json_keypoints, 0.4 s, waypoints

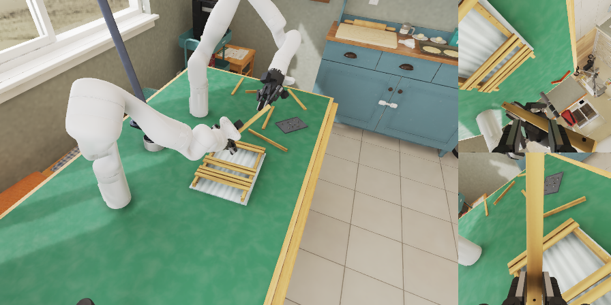R 379 -27 201, -2 82 -57, 83 -31 -47, 15. L 454 136 281, 0 -84 -54, 77 -35 53, 29. Camera 678 -801 889, -26 69 -67, 91 40 5
{"right": {"points": [381.8, -125.1, 269.7, 364.4, -21.4, 209.3, 393.6, -32.1, 192.7]}, "left": {"points": [454.7, 236.7, 346.3, 473.4, 127.4, 294.2, 435.4, 144.5, 268.0]}}

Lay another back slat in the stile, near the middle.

{"right": {"points": [365.2, -98.9, 273.3, 350.9, -9.3, 193.1, 373.5, -25.9, 177.1]}, "left": {"points": [471.2, 253.1, 345.7, 480.2, 167.8, 258.2, 460.3, 205.4, 233.3]}}
